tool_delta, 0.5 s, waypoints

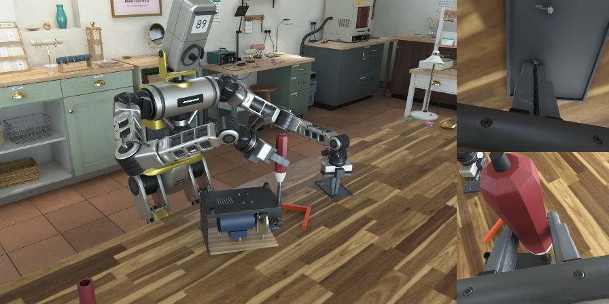R 157 471 1090, 76 56 34, 41 0 -91, 33. L 427 756 1441, 0 100 0, 99 0 13, 2. Base. Camera 1531, 0 38 93, 100 0 0

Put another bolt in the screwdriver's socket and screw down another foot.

R495501505500500500490 L500500502500500500502
